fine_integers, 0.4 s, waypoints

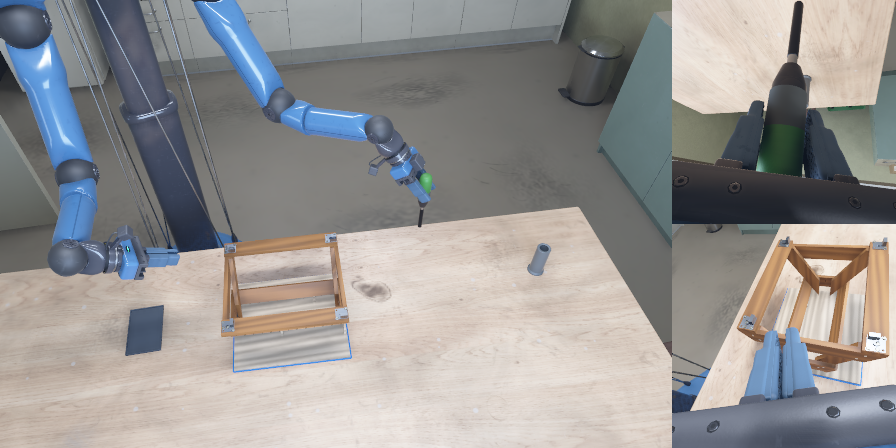R 561 -104 1102, -1 85 -52, 100 1 1, 7. L 625 572 1048, 50 41 -77, -64 77 0, 38. Base. Camera 1428 -93 2051, -60 29 -74, 46 89 -3
56123,-10428,110174,-15838,-16127,-8992,666,62533,57182,104824,-8305,23229,3080,3797,0,0,0

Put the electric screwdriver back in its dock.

56138,-10429,110149,-15846,-16116,-9004,833,62529,57122,104911,-8292,23228,3084,2878,455,625,0
